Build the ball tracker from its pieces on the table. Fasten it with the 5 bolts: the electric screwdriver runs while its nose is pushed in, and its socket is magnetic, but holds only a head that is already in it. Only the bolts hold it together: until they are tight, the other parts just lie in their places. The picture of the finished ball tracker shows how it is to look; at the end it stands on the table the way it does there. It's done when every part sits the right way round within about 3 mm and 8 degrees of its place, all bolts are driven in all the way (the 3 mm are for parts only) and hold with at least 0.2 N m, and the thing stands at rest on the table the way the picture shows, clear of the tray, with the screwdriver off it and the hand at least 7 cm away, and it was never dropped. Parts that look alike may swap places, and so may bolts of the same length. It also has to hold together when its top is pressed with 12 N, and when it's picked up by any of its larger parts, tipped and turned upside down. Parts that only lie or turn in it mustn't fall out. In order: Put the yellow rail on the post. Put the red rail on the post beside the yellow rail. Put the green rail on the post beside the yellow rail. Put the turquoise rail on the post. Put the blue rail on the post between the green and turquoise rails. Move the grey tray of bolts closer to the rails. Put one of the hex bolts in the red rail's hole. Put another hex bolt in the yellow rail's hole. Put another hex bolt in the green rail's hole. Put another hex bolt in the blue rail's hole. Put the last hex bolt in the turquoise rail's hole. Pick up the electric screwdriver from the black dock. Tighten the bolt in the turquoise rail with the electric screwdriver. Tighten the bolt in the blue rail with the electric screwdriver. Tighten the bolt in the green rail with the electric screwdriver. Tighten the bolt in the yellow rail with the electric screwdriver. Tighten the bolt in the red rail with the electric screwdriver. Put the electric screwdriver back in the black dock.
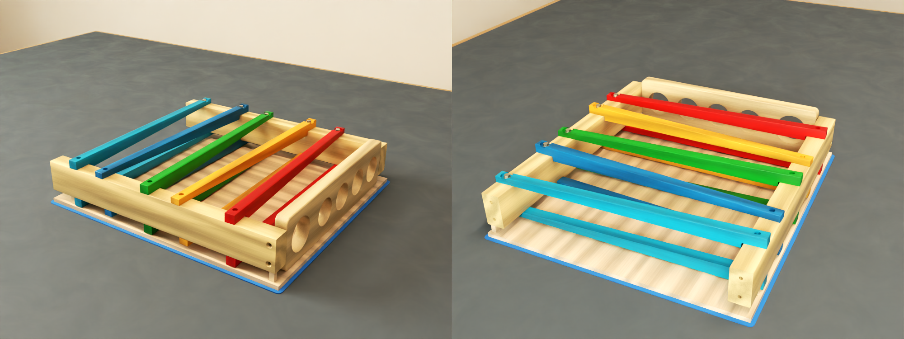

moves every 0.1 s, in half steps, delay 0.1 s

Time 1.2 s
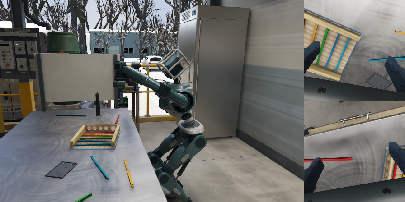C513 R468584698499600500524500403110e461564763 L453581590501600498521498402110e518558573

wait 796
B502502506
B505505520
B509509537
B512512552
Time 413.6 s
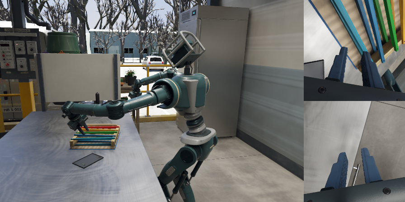C513 R459620730477593529575498566024e544548718 L401628576526583549558446561024e455576522

L515506481509538509500
L514508482509538509500
L514508482510538511500
L514506482510538511500
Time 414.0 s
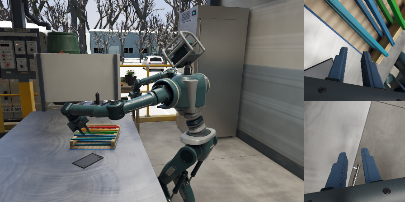C513 R459620730477593529575498566024e544548718 L404629572533582546576447539024e456576522

L515506480509536509500
L514506478509536509500
L514506478510538511500
L515506480510538511500
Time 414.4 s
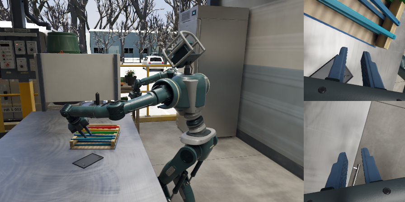C513 R459620730477593529575498566024e544548718 L408630567539582542586452513024e456577522

L515506480511538508500
L515506480511536508500
L515508481512536507500
L515510481514536506500
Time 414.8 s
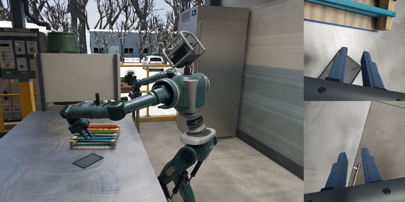C513 R459620730477593529575498566024e544548718 L411632562544582537590458486024e457577521

L515512481516536506500
L515514481518534505500
L515514480520534504500
L515514481520536504500
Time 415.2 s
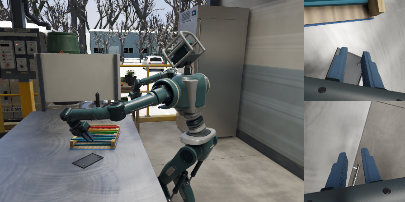C513 R459620730477593529575498566024e544548718 L414634558550580534584465459024e457577520

L515512481520536504500
L517512481518534505500
L515514481517534503500
L514514482517532503500
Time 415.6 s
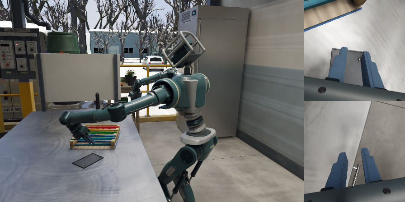C513 R459620730477593529575498566024e544548718 L417637554556577531571475434024e458578520

L514512482517532503500
L515512481518534505500
L515514481518534505500
L514514482517534503500
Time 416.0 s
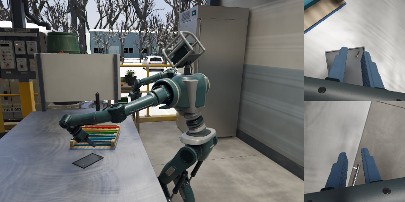C513 R459620730477593529575498566024e544548718 L420640550561575527554487417024e458580520

L515520484514528502500
L514530489512522503500
L517538494508514503500
L515542499
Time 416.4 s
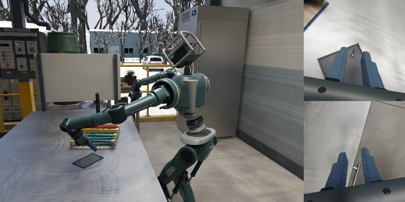C513 R459620730477593529575498566024e544548718 L423644546564574522535497407024e458581520

L512536501500502500500
L507524501
L504514503
hold
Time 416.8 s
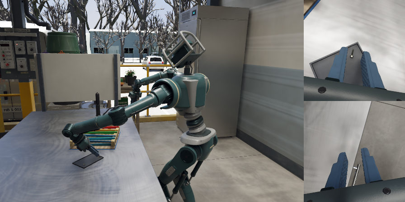C513 R459620730477593529575498566024e544548718 L426651546564574521532499405024e459584521

hold
hold
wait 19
L500500500500500500493
L500500500500502500500
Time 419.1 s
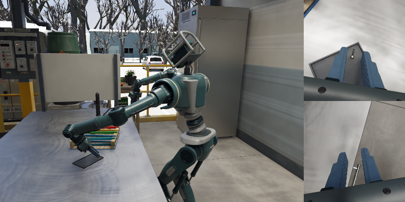C513 R459620730477593529575498566024e544548718 L426652546564574521533499405024e459584521

L501502502500502500493
L503506501500504500495
L505508502500506500500
L505508502
